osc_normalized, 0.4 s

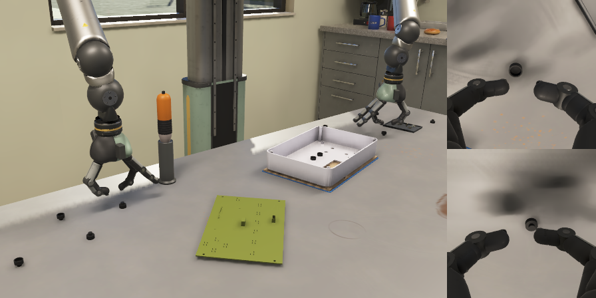R 256 -581 39, 0 0 -100, -4 100 0, 24, tips 0 -22 129, 23 103 129, 0 20 130, -23 100 131. L 346 388 39, 0 0 -100, 63 78 0, 24, tips 0 22 129, 23 -102 129, 0 -20 131, -23 -101 131. Base. Camera 1172 -986 514, -73 58 -35, 62 78 1

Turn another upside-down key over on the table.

[0.056, 0.058, 0.007, 0.008, 0.092, 0.000, 1.00, 0.000, 0.084, -0.046, 0.000, -0.037, 0.036, 0.000, -0.124, -0.069, 0.000, -0.037, 0.030, 0.000, 0.000, 0.000, 0.000, 0.000, 0.000, 0.62, 0.000, 0.000, 0.000, 0.000, 0.000, 0.000, 0.000, 0.000, 0.000, 0.000, 0.000, 0.000, 0.000, 0.000, 0.000]
